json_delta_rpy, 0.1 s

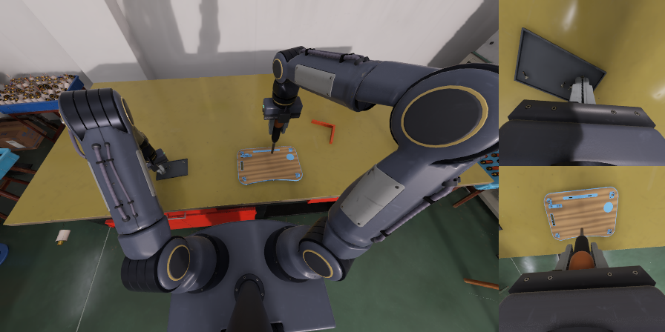R 442 -140 275, 1 1 -100, 0 -100 -1, 34. L 465 378 15, 0 0 -100, -49 87 0, 2. Base. Camera 40 -6 718, 51 -5 -86, -9 -100 0

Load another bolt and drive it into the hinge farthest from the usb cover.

{"right": {"grip": 0.22}, "left": {"position": {"x": 0.0, "y": -0.4, "z": 3.4}, "grip": 0.05}}
